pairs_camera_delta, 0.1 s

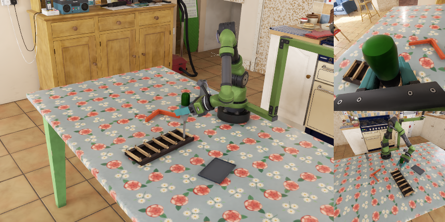R 58 -4 1515, -82 22 52, 42 -39 82, 42. Camera 814, 2 -90 -43

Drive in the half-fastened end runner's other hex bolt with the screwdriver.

position x=+0 y=+2 z=+2 grip=-10
